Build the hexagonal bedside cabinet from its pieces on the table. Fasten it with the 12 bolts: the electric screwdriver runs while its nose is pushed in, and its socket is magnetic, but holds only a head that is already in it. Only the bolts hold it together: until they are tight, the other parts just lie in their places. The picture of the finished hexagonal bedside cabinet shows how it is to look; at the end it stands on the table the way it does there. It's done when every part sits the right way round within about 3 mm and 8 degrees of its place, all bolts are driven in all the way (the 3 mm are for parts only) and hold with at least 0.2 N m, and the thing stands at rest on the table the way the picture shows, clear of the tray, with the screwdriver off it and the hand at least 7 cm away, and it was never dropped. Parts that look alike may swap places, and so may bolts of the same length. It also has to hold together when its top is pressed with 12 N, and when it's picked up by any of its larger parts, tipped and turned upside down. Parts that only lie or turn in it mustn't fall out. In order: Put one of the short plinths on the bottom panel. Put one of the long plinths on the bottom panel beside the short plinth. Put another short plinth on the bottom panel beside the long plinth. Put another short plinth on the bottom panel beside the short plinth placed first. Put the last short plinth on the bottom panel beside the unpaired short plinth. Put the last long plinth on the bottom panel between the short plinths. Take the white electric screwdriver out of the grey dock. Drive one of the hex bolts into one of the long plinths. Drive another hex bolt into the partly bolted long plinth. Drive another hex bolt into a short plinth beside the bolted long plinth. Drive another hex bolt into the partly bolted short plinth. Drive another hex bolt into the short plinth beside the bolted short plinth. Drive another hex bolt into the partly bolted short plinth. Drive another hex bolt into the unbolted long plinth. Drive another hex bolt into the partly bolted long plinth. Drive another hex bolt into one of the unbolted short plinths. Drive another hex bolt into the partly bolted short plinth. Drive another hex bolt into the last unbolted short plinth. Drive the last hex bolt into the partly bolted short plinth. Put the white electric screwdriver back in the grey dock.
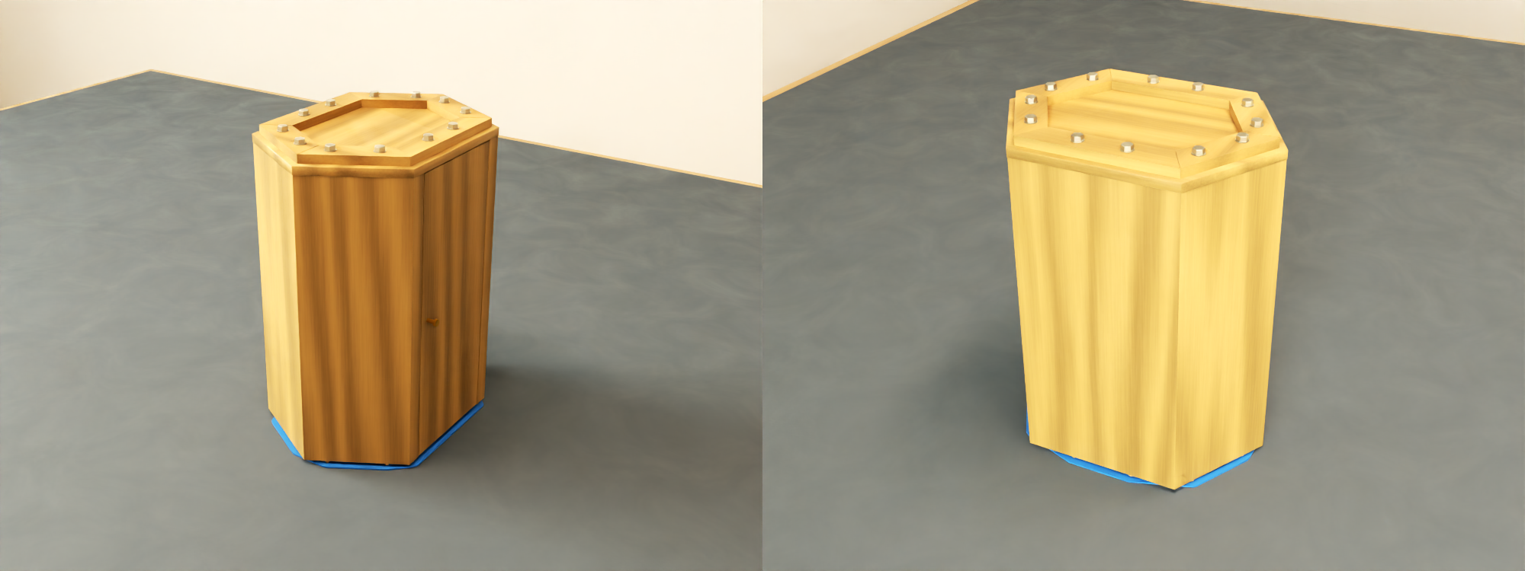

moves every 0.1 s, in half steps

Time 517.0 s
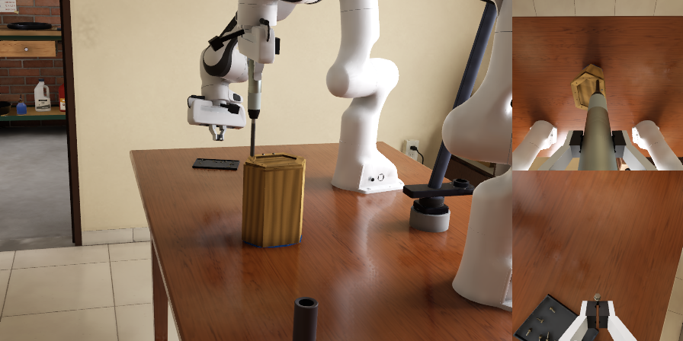C517 R475627741511588453419481445002e552499749 L500560626499600500475500597031e611496580

R537464404464510481500
R537462404464510481500
R537462404466508481500 L502506500
R539468408466508481500
R541470409466508481500
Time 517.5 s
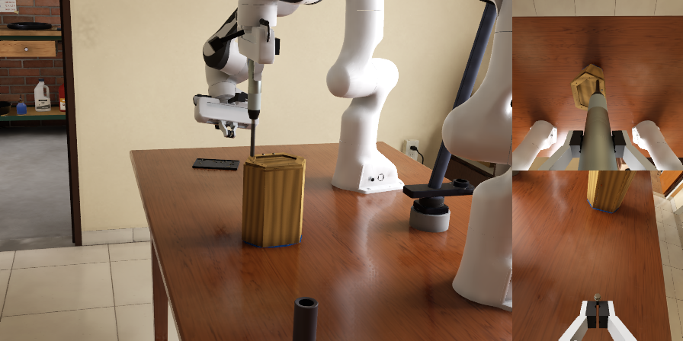C517 R485618716518567428411480458002e557496741 L500560627499600500475500597031e611496580

R541468407466508479500
R536468402466506479500
R534468398466506479500 L500508500
R536468396466506479500
R538468396468504479500
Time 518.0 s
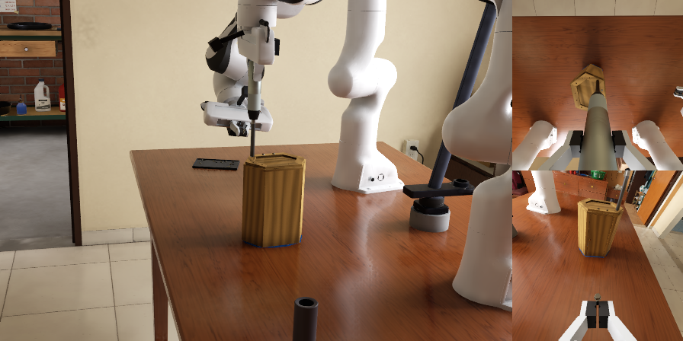C517 R495610691523540411406486470002e558495736 L500561626499600500475500597031e611496581

R538470398468504477500
R534474400468504477500e475508515 L500506502
R533476404468502479500
R529476407468502479500 L502506502
R526480419474502484500
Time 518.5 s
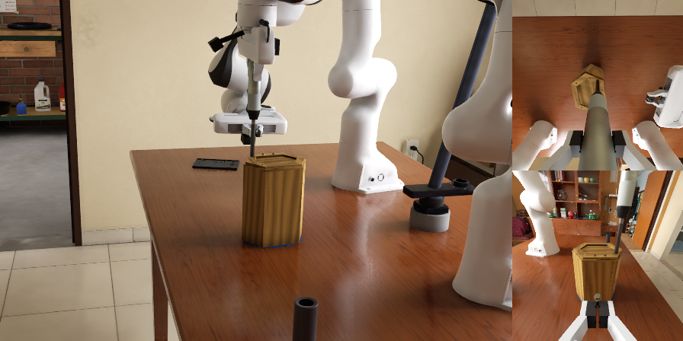C517 R504603665525509404403496474002e551497738 L500561627499600499475500597031e611496581

R521488434483502490500
R513494452491500495500
R507500467 L500506500
R500500484
R501500494 L500508502
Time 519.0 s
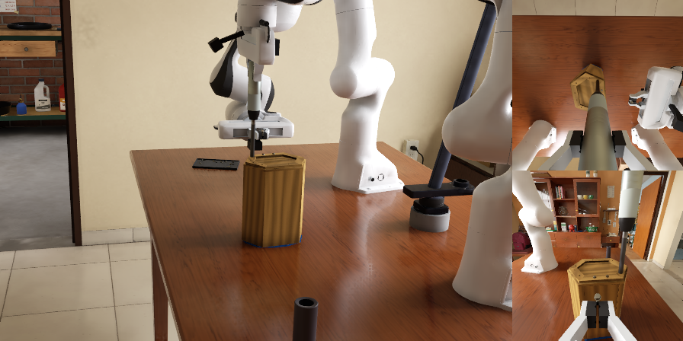C517 R507601653525500403403499475002e546500740 L500561627499600500474500597031e611496581

hold
hold
L502506500
hold
hold
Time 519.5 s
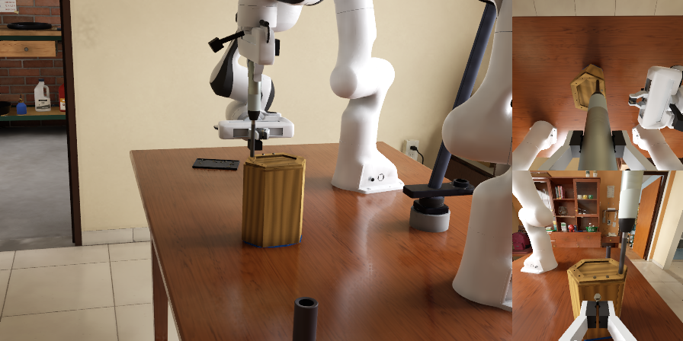C517 R507601653525500403403499475002e546500739 L500561627499600499475500597031e611496581

hold
hold
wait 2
L500502500
L500496500
L500486500
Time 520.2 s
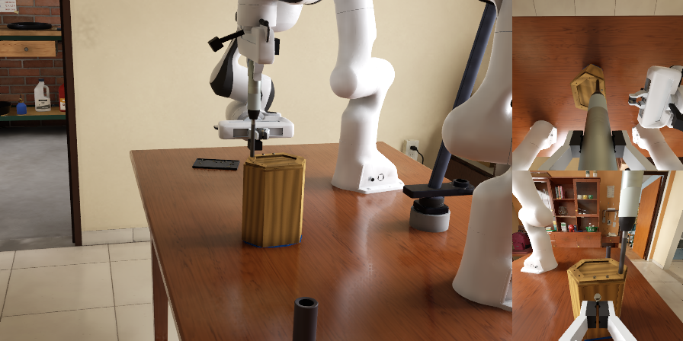C517 R507601653525500403403499475002e546500739 L500561627499600500475500597031e611496581

L500472500
L502458504
L505458510
L512466521
L521476532500500500500
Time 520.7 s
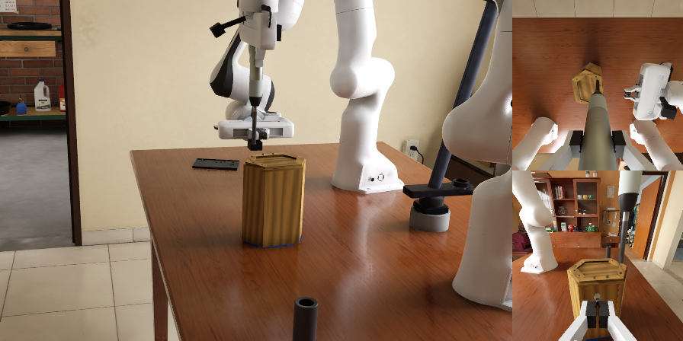C517 R507601653525500403403499475002e546500739 L501552629499600500475500597031e611496579

L529486545
L530494561
L527498570
L515500567
L499500552
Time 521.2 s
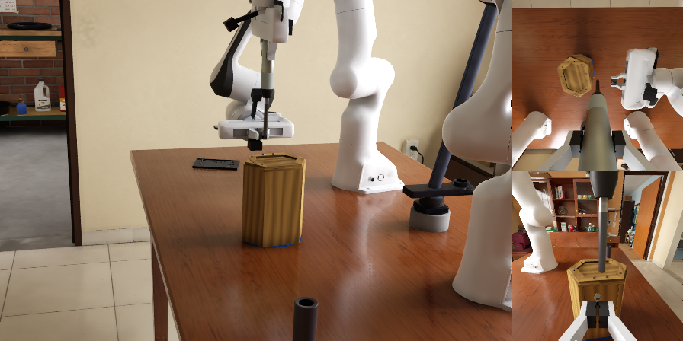C517 R507601653525500403403499475002e546500739 L508551644499600500475500597031e614497586

L494500537
L494498521
L497498508
hold
L500498500
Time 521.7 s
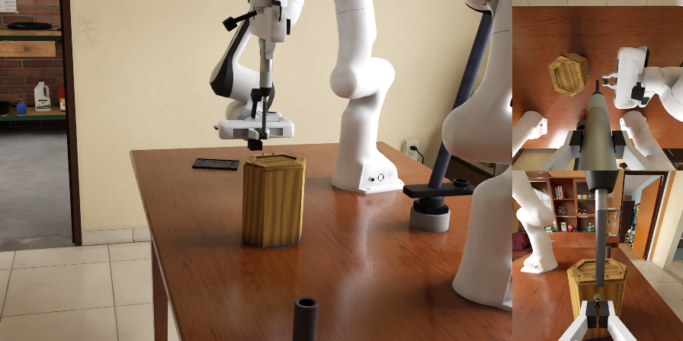C517 R507601653525501403403499475002e547500739 L507551649499600500475500597031e613500593

hold
L500498500
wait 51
R500502498502500500500
R502504496506500501500
R501506492510500503500
R501508488514500503500
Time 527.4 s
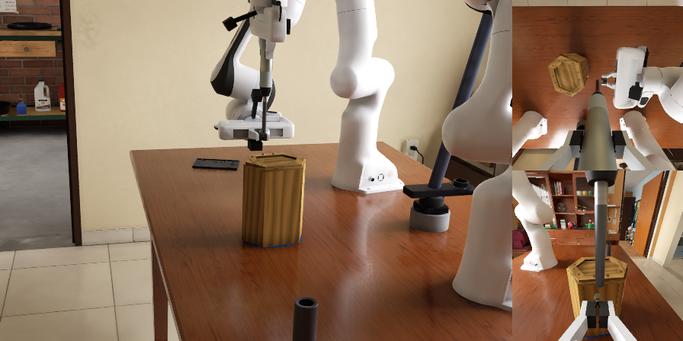C517 R507602652525505403403499475002e548499737 L507551649499600500475500597031e613500593

R500506484517500504500
R501502486515500505500
R501500490510500503500
R502496496
R502492498
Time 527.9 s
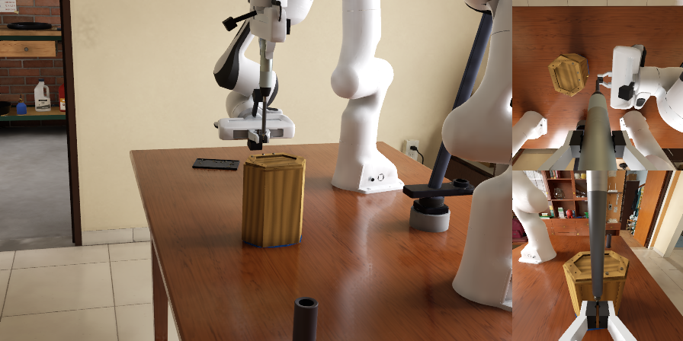C517 R507602649525515404403500475002e554496731 L507551649499600500475500597031e613500593

R500490498
R500492500
R500490500
R500490500
R500492500496500498500
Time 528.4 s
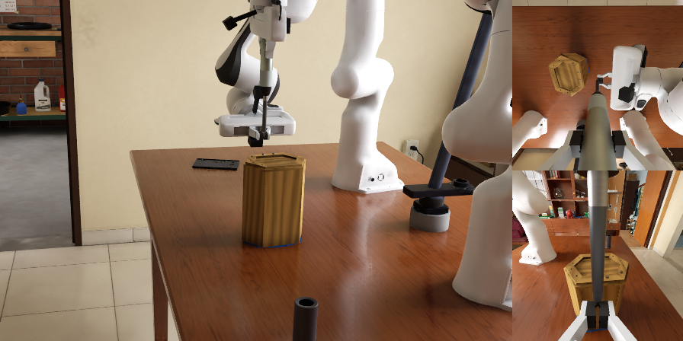C517 R507600649525515404403500475003e558495728 L507550649499600500475500597031e613500593

R500492500492500499500
R500492500490500499500
R500490500492500499500
hold
R500498498
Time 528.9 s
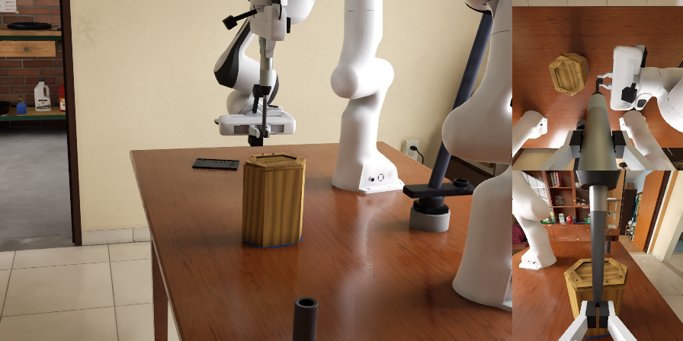C517 R507599649525510404403499475003e556496730 L507550650499600500475500597031e613500593

R500504498
R500506498
R500504500500500500497
hold
hold
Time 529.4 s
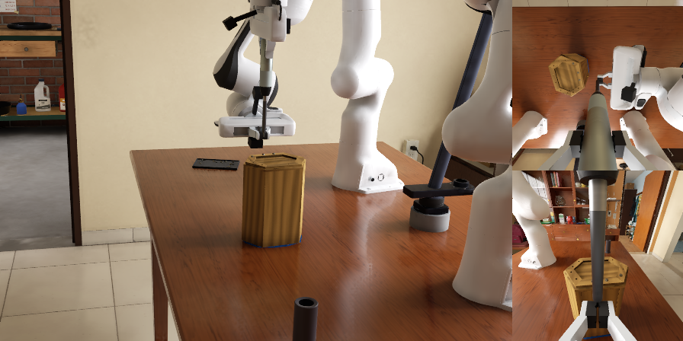C517 R507600649525510404403499475002e554497732 L507551649499600500475500597031e613500593

R500500500500500500507
hold
hold
hold
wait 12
R500498500500500500515
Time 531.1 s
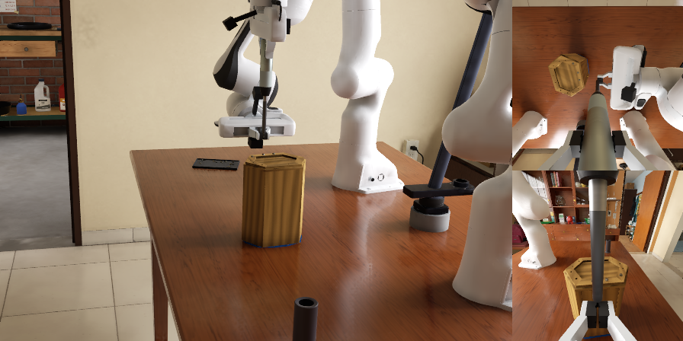C517 R507600649525510404403499475002e554497732 L507551649499600500475500597031e613500593

R500500500500500500507
hold
R500500500500500500497
hold
R500500500500500500497
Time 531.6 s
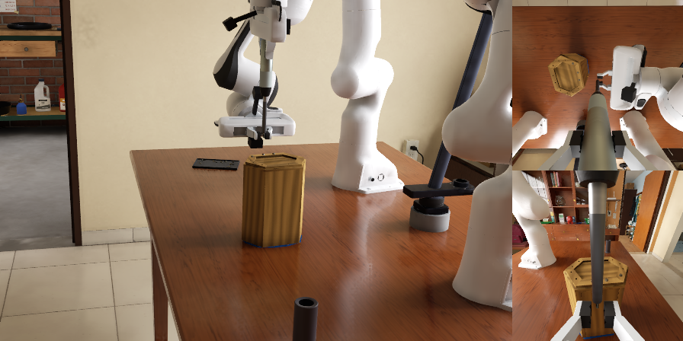C517 R507600649525510404403499475013e554497732 L507551649499600500475500597031e613500593

hold
hold
hold
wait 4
R500500504
R497498512
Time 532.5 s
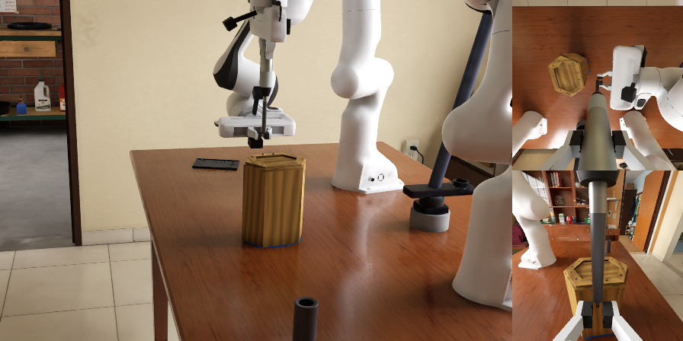C517 R507600649525510404403499475010e554497732 L507551650499600500475500597031e613500593

R493498529 L500498496
R486502546502498504500 L499500490
R481508566511498511500 L496500478
R474514583520498520500 L490502463
R475518593527496525500 L485504447
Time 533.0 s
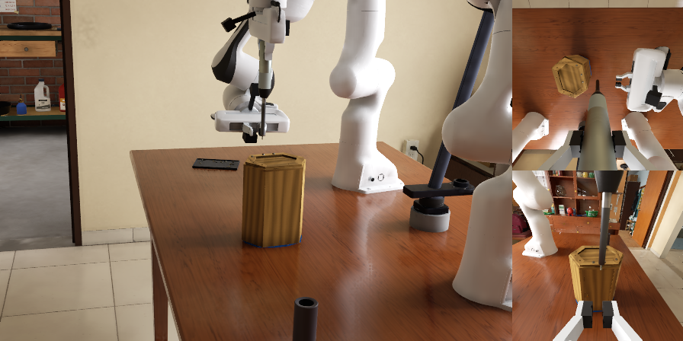C517 R503602663524519405404494474010e559495730 L506551645499600500475500597031e613499590

R479522595529494527500 L481510434e491484453
R481524594531492529500 L480510424
R480528599531490529500 L482510421e493486448
R478530603531490529500 L483510431e504494480
R476532605531488527500 L484508443
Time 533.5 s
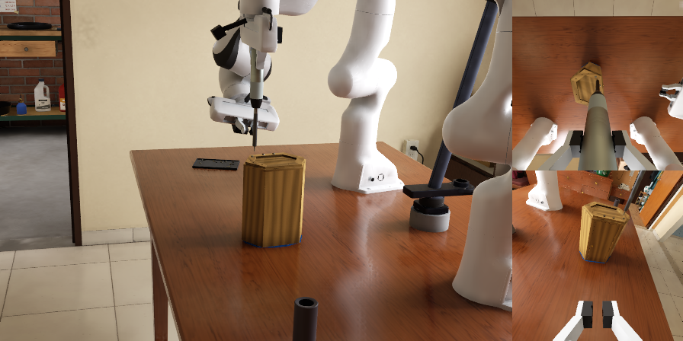C517 R498607687522546414409479465010e566494726 L501554628499600501475499597031e612496579

R474534603533488527500e498500500 L488502459
R472538601533486527500 L491500473
R474540597533486525500 L497500486
R477540595533484525500
R477542595535484525500 L500498500
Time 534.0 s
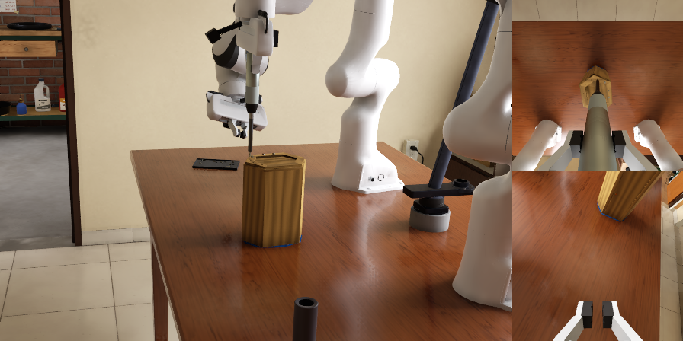C517 R491618716517574435422470445010e564494730 L499555620499600500475499597031e612495578

R476542601534482523500
R478544601534482521500
R477542595534482521500
R479542591536480519500
R481544590536480519500
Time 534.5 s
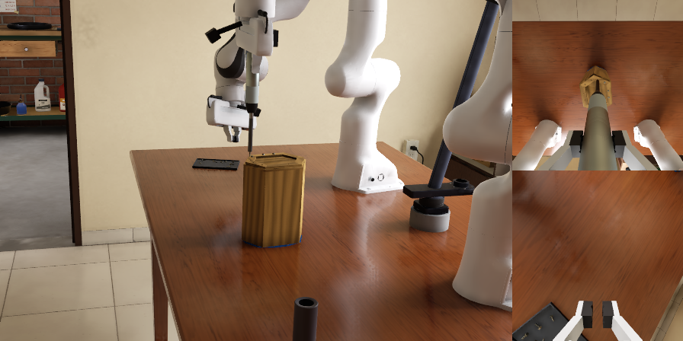C517 R485629741510592463439476425010e558495740 L499555620499600500475500597031e612495578

R481546588536480519500
R479548587536478517500e470520563
R480552578536480515500
R483558568531482513500
R487560548523484510500
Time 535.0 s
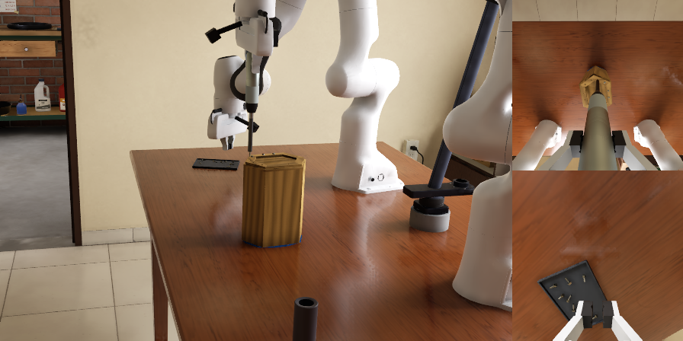C517 R480641763502600493456495410010e550501755 L499555620499600500475500597031e612495578

R493560527515490507500
R497548510508496503500
R502536504
R502520502
hold
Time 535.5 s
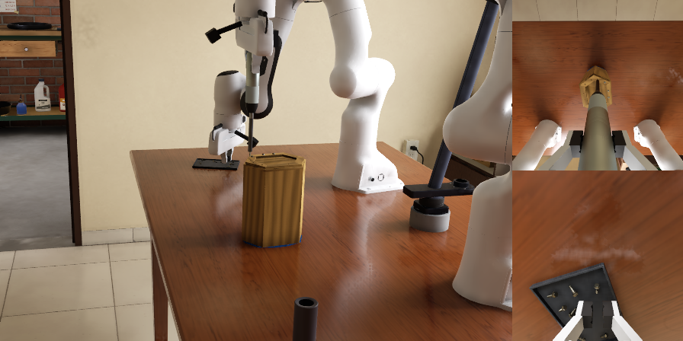C517 R480652767500600500460500408010e540508760 L499555620499600500475500597031e612495578

hold
hold
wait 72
R498502502 L502498500
R498508502500498500500 L504500500
R500512502 L504504500
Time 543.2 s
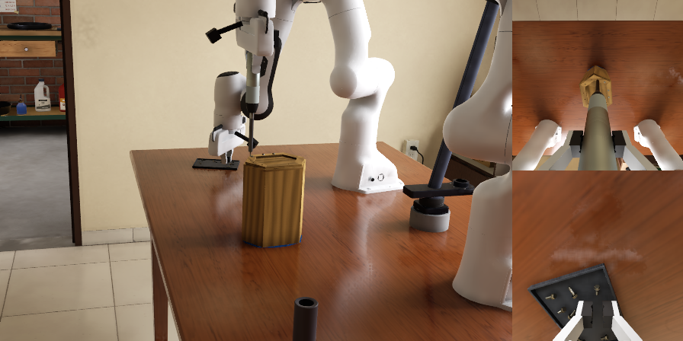C517 R480653768500600500460500408010e540508761 L499555620499600500475500597031e613495579

R500512500
R498508500 L502504500
R498506502 L502506500
R500506504 L500510500
R500506502 L498508500
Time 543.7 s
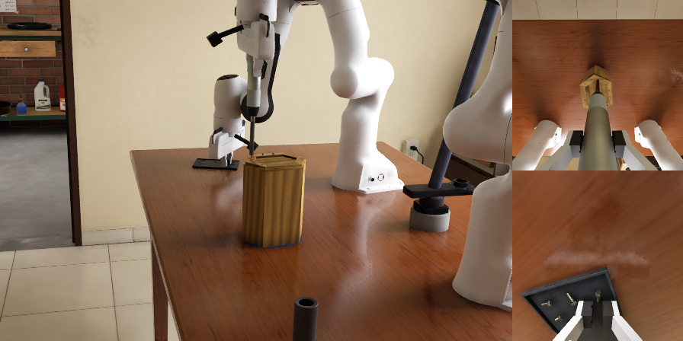C517 R480656768500600500461500408010e538510761 L500557620499600500475500597031e613495579

R500504500 L498504500
hold
R500502500
hold
hold
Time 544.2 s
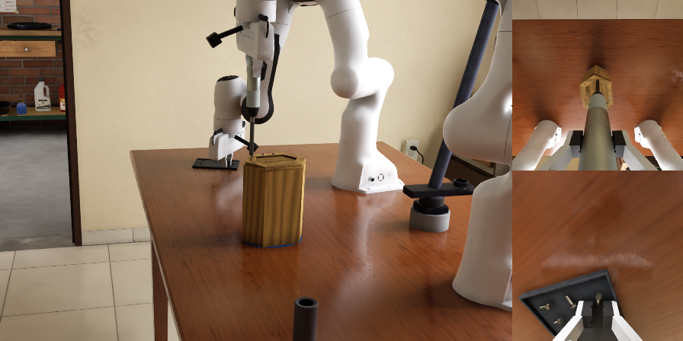C517 R480656768500600500461500408010e537510762 L500557620499600500475500597031e612495578

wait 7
L500500500
L500496500
L498496500
hold
L498496500
